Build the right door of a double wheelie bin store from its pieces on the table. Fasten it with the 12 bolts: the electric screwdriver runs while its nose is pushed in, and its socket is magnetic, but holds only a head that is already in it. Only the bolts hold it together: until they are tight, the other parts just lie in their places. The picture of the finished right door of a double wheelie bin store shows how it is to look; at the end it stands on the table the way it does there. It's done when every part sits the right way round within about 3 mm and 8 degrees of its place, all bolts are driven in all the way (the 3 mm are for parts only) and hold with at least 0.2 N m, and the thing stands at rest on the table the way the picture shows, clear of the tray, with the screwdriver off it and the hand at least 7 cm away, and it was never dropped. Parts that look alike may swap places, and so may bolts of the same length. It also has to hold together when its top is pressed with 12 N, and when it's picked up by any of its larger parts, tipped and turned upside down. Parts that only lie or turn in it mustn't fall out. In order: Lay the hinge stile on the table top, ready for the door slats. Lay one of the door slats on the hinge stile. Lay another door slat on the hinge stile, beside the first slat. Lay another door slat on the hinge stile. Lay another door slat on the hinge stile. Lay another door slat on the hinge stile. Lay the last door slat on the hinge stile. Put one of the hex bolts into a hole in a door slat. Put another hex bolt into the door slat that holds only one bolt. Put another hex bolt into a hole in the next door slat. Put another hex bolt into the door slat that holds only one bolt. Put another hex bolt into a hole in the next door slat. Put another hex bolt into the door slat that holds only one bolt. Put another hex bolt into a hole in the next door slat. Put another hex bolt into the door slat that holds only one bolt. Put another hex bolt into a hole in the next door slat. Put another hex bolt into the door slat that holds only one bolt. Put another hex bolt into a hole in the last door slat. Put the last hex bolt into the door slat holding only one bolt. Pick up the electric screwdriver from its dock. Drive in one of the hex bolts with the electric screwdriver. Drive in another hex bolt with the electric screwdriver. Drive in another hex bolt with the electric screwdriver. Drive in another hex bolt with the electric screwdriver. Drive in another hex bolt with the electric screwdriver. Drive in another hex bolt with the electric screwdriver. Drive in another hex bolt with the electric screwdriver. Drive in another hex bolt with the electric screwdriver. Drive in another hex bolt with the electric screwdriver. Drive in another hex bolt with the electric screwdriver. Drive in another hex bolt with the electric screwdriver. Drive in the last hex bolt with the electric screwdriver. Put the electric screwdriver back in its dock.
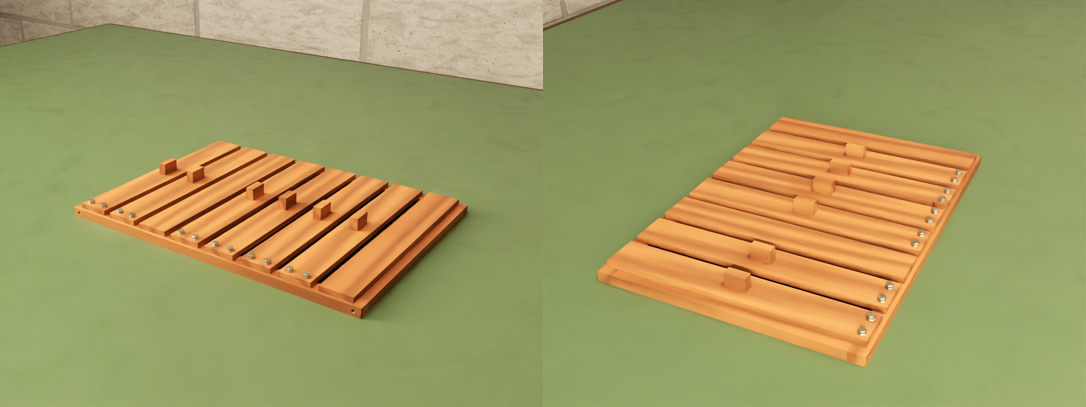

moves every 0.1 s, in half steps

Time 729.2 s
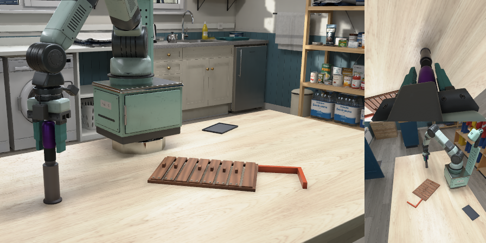C513 R418585518499600500405499532048e451468564

R500496500
R500488500
R498476500
R498458500
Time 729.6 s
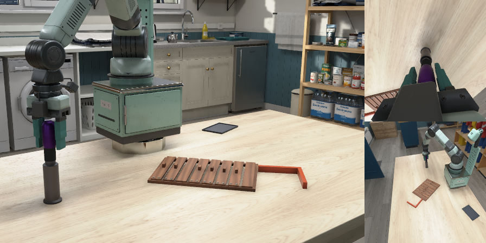C513 R418582518500600500405500531048e451466565

R500442500
R500432500
R500430500
R498434500
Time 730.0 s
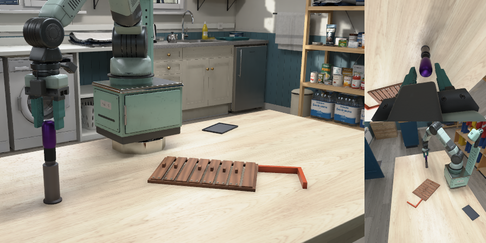C513 R418568518500600499405500532048e453459572

R498446500
R500460500
R500476502
R500490502
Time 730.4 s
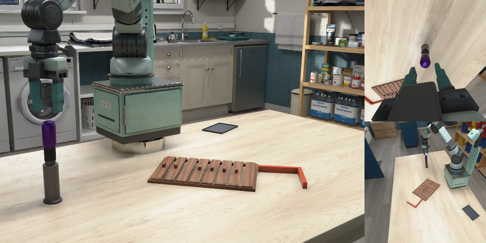C513 R418559518500600500405500532048e454456576

hold
R500500500
hold
hold
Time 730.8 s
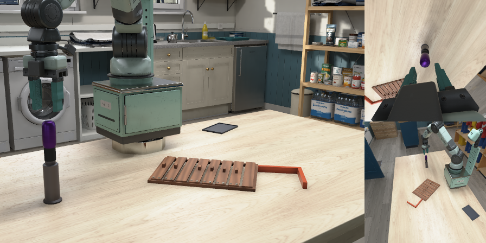C513 R418559518500600500405500532048e454456576

hold
hold
hold
hold
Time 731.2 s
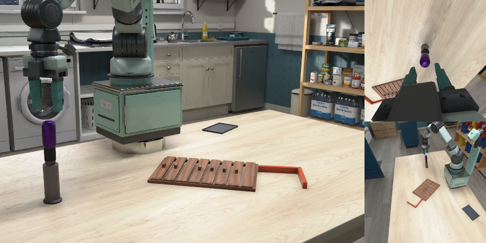C513 R418559518500600500405500532048e454456576

done
